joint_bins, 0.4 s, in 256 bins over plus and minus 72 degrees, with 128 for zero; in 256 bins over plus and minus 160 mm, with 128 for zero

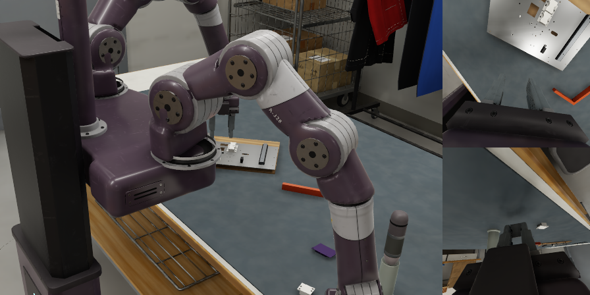R joints 67 57 61 49 57 45 13, 299 -421 49, 46 42 -78, -73 68 -5, 23. L joints 8 40 43 73 1 25 -129, 465 246 152, 0 0 -100, 86 -51 0, 46. Torso joints 835. Base. Camera -416 -932 845, 54 71 -45, 81 -59 2

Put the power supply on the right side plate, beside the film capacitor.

107 95 159 134 153 83 106 45 128 128 128 128 128 128 128 125 128 128 128 128
